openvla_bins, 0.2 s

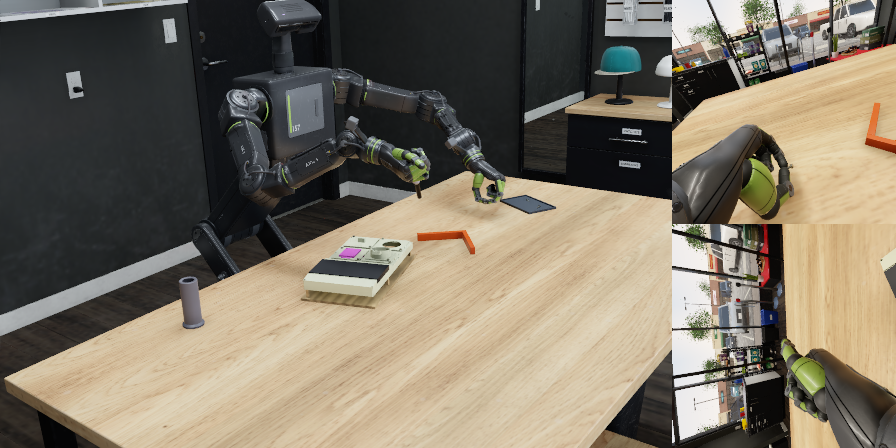R 233 -165 1783, 95 -27 -18, 14 84 -52, 0, tips 55 100 78, 22 32 65, 5 28 63, -11 27 62, -28 38 71. L 433 -52 2215, -8 99 -9, -80 -1 60, 0, tips 18 -38 106, 19 -51 108, 6 -44 67, -10 -41 60, -21 -41 54. Base. Camera 731, -6 -94 -32

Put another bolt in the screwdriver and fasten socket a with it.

129 127 130 129 128 127 0 128 128 128 128 128 128 128 128 128 128 128 128 128 128 128 102 133 109 113 113 132 0 128 128 128 128 128 128 128 128 128 128 128 128 128 128 128 128 128 128
